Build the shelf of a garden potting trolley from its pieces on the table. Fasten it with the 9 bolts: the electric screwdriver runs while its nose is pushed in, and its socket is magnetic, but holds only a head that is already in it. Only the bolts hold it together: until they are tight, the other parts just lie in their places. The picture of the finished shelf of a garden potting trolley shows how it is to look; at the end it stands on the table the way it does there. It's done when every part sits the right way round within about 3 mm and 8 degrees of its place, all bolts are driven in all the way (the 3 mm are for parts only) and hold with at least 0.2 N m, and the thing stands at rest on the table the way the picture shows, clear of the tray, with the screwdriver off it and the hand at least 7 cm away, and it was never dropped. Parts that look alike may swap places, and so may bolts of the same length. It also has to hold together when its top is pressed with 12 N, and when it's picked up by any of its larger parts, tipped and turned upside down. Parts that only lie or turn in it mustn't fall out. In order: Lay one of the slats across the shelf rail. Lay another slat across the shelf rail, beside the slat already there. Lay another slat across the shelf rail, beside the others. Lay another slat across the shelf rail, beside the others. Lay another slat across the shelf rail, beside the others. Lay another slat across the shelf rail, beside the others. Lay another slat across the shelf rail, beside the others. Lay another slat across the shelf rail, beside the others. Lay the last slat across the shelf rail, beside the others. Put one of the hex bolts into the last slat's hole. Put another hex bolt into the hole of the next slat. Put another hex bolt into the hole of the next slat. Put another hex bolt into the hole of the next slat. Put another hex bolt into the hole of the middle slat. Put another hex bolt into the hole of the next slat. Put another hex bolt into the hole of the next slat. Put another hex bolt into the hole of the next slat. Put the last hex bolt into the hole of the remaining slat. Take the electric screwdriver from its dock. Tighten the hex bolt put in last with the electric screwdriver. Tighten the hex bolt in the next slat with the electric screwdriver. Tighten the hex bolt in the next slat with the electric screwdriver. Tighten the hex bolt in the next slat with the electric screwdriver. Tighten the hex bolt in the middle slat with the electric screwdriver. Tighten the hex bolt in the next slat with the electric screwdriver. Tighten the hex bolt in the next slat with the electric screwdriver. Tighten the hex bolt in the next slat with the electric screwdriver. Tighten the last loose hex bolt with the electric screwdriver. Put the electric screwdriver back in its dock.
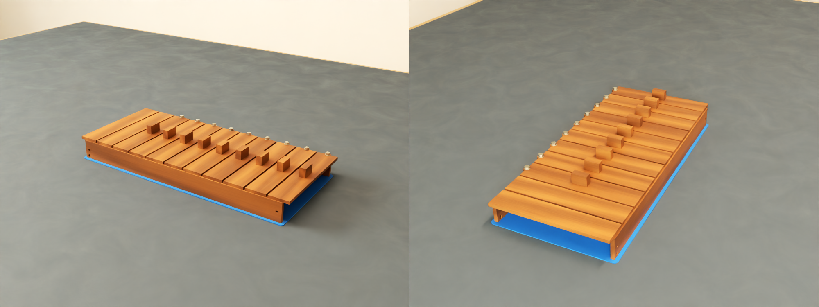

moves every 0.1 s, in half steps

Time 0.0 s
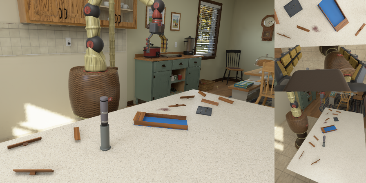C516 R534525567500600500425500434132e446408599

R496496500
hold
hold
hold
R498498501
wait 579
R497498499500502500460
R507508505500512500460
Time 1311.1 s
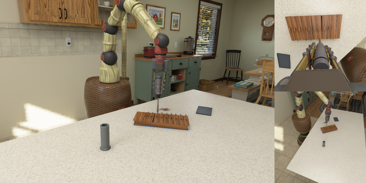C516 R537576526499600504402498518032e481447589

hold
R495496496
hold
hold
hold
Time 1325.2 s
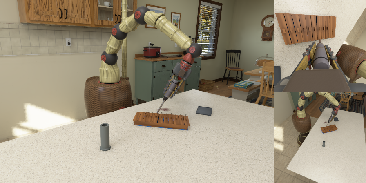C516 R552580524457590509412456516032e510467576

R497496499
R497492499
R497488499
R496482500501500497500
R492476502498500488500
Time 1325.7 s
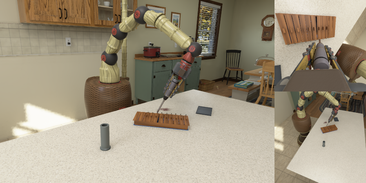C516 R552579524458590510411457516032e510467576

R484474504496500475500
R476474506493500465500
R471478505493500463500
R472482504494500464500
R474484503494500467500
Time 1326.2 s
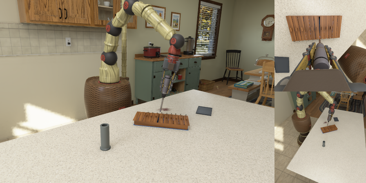C516 R546575525486599505403486517032e493453584

R479490502495500473500
R483496502496500480500
R489498501499500489500
R496496500
hold
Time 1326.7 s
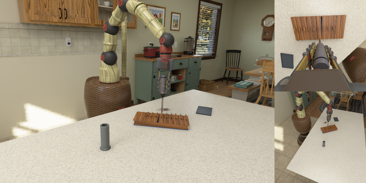C516 R543574525498600502402498517032e485448588

hold
hold
hold
hold
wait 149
R496498502
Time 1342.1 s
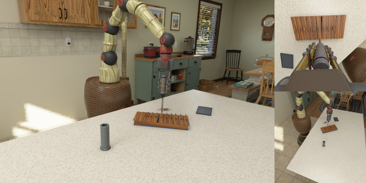C516 R544574525498600502402498517032e485448588

R496500502
R496500502
R497498499
hold
R497498499
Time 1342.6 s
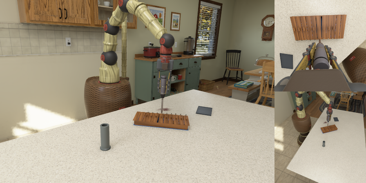C516 R543575526498600502402498517032e485449588

hold
hold
R497496499
hold
R496498497
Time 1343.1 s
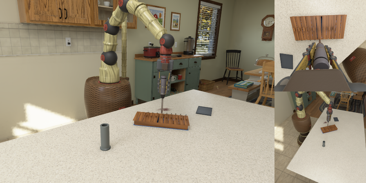C516 R543576525498600502402498517032e485449588

hold
R496498497
hold
R496496497
hold
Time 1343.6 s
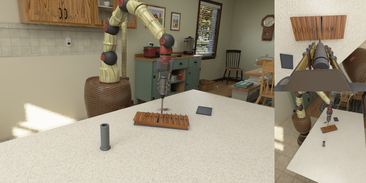C516 R543576525498600503402498517032e485449588

R497496499
R499496503
hold
R498496505
R498496505
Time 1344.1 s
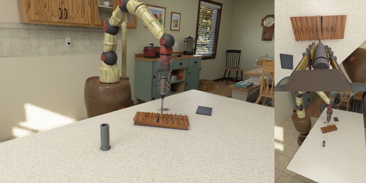C516 R543576525498600502402498517032e485449588

R498496505
R499496503
R500496500
R499496498
R498496496
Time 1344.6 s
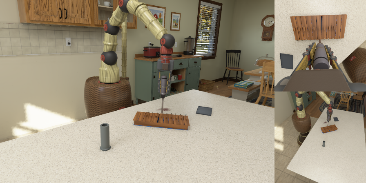C516 R544576526498600502402498517032e485449588

R495496498
R493496499
R494496501
hold
hold
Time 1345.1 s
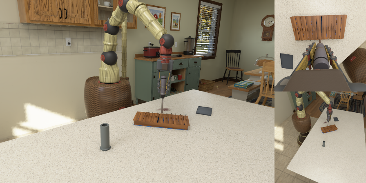C516 R543576525499600502402498517032e485449588

R497496499
hold
R498498501
hold
hold
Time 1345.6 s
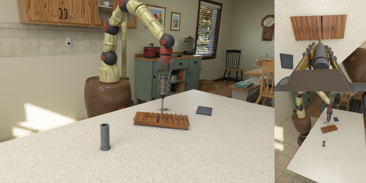C516 R544576525498600502402498517032e485449588

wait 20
R496500502
R496502502
R496504502
hold
R496504502
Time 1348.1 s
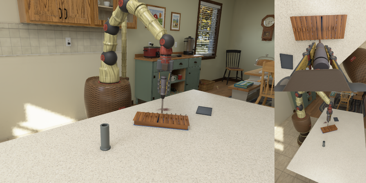C516 R544576525498600502402498517032e485449588

hold
hold
R496504502
hold
hold
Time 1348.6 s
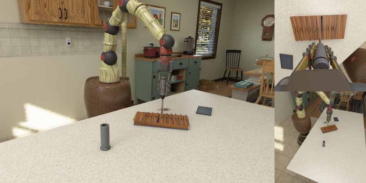C516 R544577526498600502402498517032e485449588

hold
hold
R496504502
hold
hold
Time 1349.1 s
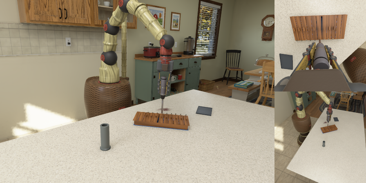C516 R544577526498600502402498517032e485449588

hold
hold
hold
hold
hold
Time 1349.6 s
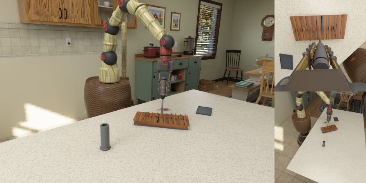C516 R544577526498600502402498517032e486449588

hold
R496504500
hold
hold
hold
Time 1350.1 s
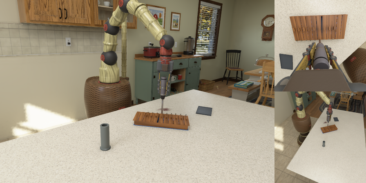C516 R544577525498600502402498517032e486449587

R496504502
hold
hold
hold
hold
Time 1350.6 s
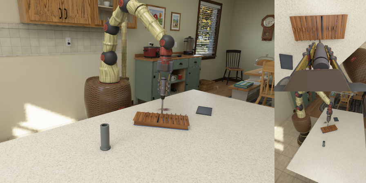C516 R544577525498600502402498517032e486449587

hold
R496504502
hold
hold
hold
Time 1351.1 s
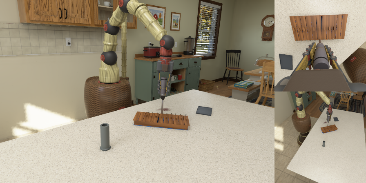C516 R544578525498600502402498517032e486450587

R496504500
hold
hold
hold
hold
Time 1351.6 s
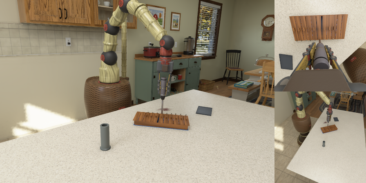C516 R544578525498600502402498517032e486450587

hold
R496504502
hold
hold
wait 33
R500496500501500502500
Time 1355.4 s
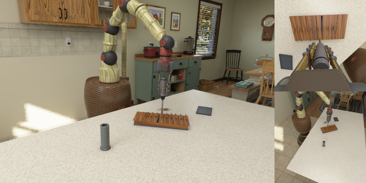C516 R544578525498600502402498517032e486450587

R506490499503500505500
R522492495505500518500
R537498493506500528500
R545502491507500537500
R545506494506500536500
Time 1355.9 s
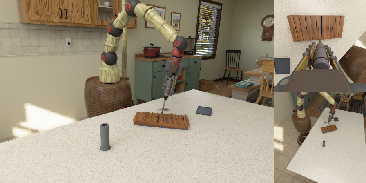C516 R551578524478597507404477517032e499458581

R542508493505500534500
R536510494505500531500
R520506496503502519500
hold
hold
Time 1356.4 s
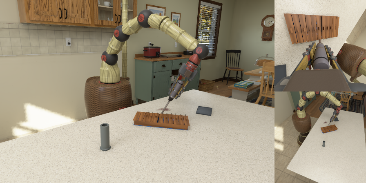C516 R559580522456589510412455516032e515472575

hold
hold
hold
hold
hold
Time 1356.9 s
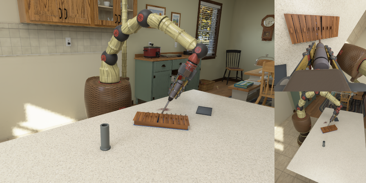C516 R559580523457590510412456516032e515472575

hold
hold
hold
hold
hold
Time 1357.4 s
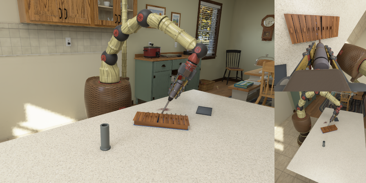C516 R559580523457590510412456516032e514471575

hold
hold
hold
hold
hold
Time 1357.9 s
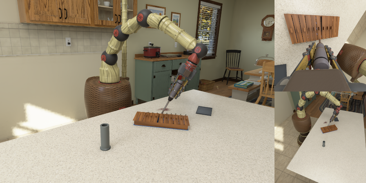C516 R559580523457590510412456516032e514471575

R498494501
R498490501
R498484501
R495480503499500494500
R488476502497500481500
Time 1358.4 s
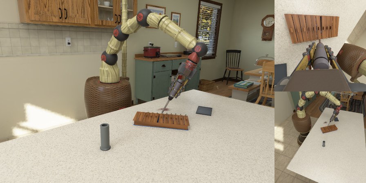C516 R559579523458590510411457516032e513470575

R481474503495498471500
R477474503494500464500
R476480506494500464500
R475482504494500464500
R478486505494500467500
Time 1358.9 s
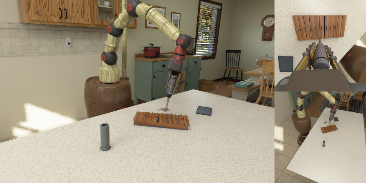C516 R554574524486599505403485517032e496455583

R481492503496502475500
R486496503496500484500
R491498500499500494500
hold
hold
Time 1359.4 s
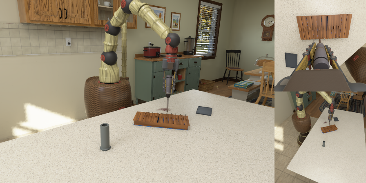C516 R551574524499600502402498518032e489451586

hold
hold
hold
hold
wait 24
R498498501
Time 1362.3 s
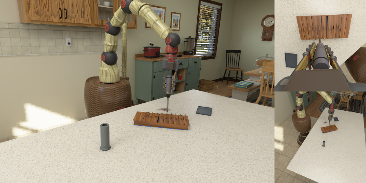C516 R551574524498600502402498518032e489451586

R496500502
R496500502
R496498500
R497498499
hold
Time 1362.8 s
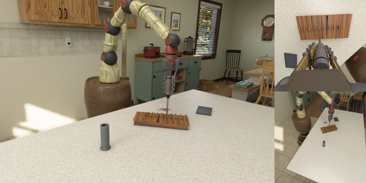C516 R551575524499600502402498518032e489451586

hold
R497498499
hold
R496498497
R495496496
hold
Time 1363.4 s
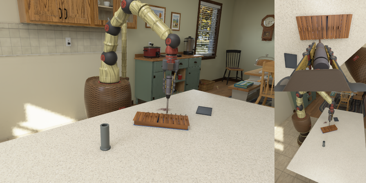C516 R551576524498600503402498518032e489451586

R495496496
hold
R495496496
hold
hold
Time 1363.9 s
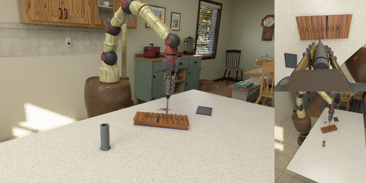C516 R551575523499600504402498518032e489452585

R496496502
R495496503
R496496505
R496496505
hold
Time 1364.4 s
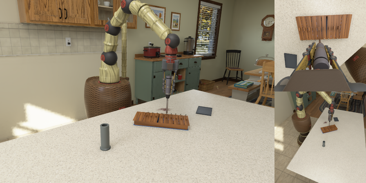C516 R551575524499600503402498518032e489451586

hold
R498496501
R497496499
hold
R495496498
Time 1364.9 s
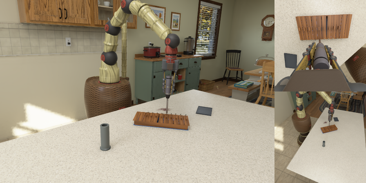C516 R551575524499600503402498518032e489451586

hold
R496496500
R496496502
hold
R497496499
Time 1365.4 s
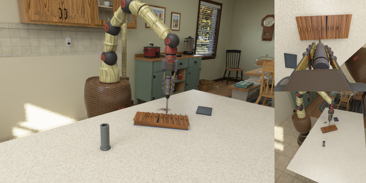C516 R550575524499600502402498518032e489451586

hold
R498496501
hold
hold
hold
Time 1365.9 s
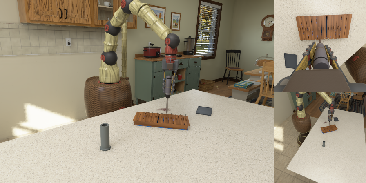C516 R551575524499600502402498518032e489451586

hold
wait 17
R497496499
hold
R496496497
R495496498
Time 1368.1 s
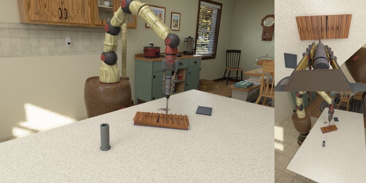C516 R551575524499600503402498518032e489451586

hold
R495498503
hold
R497496499
hold
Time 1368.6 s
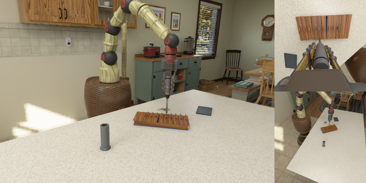C516 R550575524499600502402499518032e489451586

R497496499
R498496501
hold
hold
hold
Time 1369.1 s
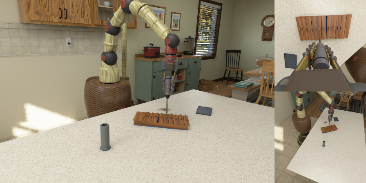C516 R550575524499600502402498518032e489451586

hold
R496496502
hold
hold
hold
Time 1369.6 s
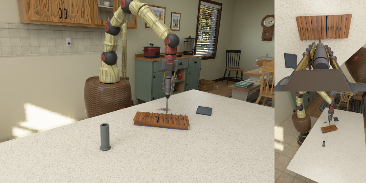C516 R550575524499600502402498518032e489451586

hold
hold
hold
hold
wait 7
R497498499
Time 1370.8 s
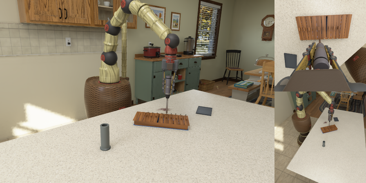C516 R550575524499600502402498518032e489451586

R497500499
R496502500
hold
R496504500
hold
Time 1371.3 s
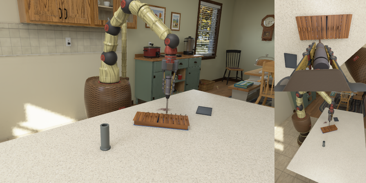C516 R550576524499600503402499518032e489451586

hold
hold
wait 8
R498500501
R498498501
R497498499
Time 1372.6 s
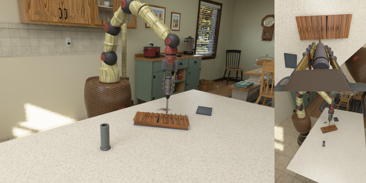C516 R551576524499600503402498518032e489451586

hold
R495498498
R493496499
R494496501
hold
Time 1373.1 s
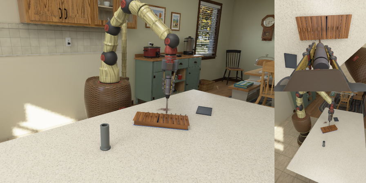C516 R550575524499600503402499518032e489451586

hold
R497496499
R498496501
hold
hold
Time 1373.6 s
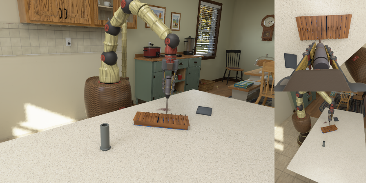C516 R550575524499600503402498518032e489451586

hold
hold
hold
hold
hold
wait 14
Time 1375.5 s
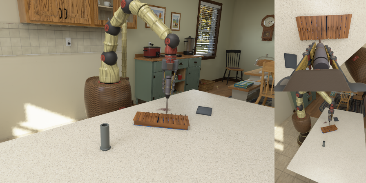C516 R550575524499600502402498518032e489451586

R498494501
R498490501
R498488501
R497486499
R493488499
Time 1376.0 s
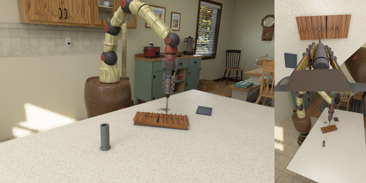C516 R550574524498600502402498518032e489451586

R490490499
R488494499
R490494499
R491494500
R493494499
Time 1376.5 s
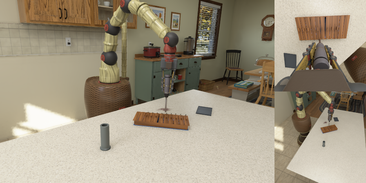C516 R549574524499600503402498518032e487450587

hold
R495494498
hold
hold
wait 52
R500494504
